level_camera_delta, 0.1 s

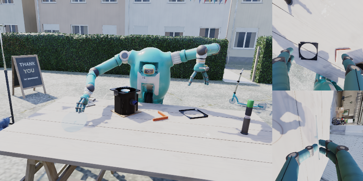R -387 500 1249, -14 50 -85, -8 -86 -50, 0, tips 0 -6 142, 12 9 145, -12 9 145. L 457 291 1333, 0 100 0, -95 0 -31, 126, tips 0 75 145, 12 -74 147, -12 -73 147. Base. Camera 587, 1 26 97, 100 -3 0

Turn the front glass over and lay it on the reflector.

R504495500504500499500t500516491i500487494m500489495 L500500500i500500500m500500500 B500500500
